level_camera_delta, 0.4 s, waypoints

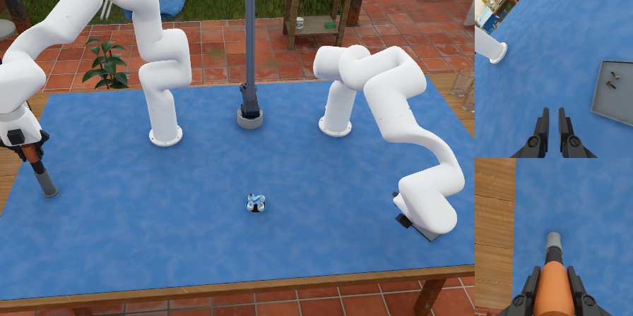R -623 855 874, 0 100 0, 97 0 25, 38. L 497 956 751, 9 71 70, 72 43 -54, 14. Camera 1045, 0 71 70, 100 0 0

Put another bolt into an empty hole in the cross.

R500500500500500500490 L606521493498471449500
